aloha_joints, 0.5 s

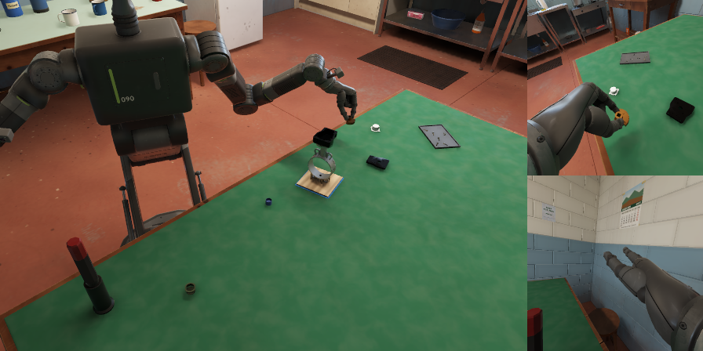R joints 13 53 6 127 23 -48 66, 527 -341 286, 74 31 -59, 67 -41 62, 49, tips 69 88 86, 34 146 93, 6 157 98, -23 147 95, -49 121 85. L joints -25 22 79 119 25 -86 58, 109 690 100, 41 10 -91, 25 -97 0, 4, tips 15 -33 124, 16 -59 126, 7 -45 63, -10 -43 56, -22 -42 51. Torso joints 248. Base. Camera 1164 9 835, -73 25 -64, 32 95 0
[-0.436, 0.385, 1.375, 2.076, 0.433, -1.498, 1.020, 0.04, 0.015, -0.033, 0.124, 0.016, -0.059, 0.126, 0.007, -0.045, 0.063, -0.010, -0.043, 0.056, -0.022, -0.042, 0.051, 0.220, 0.922, 0.109, 2.215, 0.403, -0.840, 1.149, 0.51, 0.069, 0.088, 0.086, 0.034, 0.146, 0.093, 0.006, 0.157, 0.098, -0.023, 0.147, 0.095, -0.049, 0.121, 0.085, 0.248, 0.000, 0.000, 0.000]

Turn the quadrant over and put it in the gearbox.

[-0.436, 0.388, 1.376, 2.063, 0.436, -1.491, 1.016, 0.00, 0.017, -0.047, 0.120, 0.018, -0.045, 0.121, 0.007, -0.045, 0.063, -0.010, -0.043, 0.056, -0.021, -0.042, 0.051, 0.235, 0.915, 0.096, 2.228, 0.383, -0.869, 1.153, 0.50, 0.069, 0.088, 0.086, 0.034, 0.146, 0.093, 0.006, 0.157, 0.098, -0.023, 0.148, 0.093, -0.049, 0.123, 0.082, 0.248, -0.005, 0.022, 0.032]
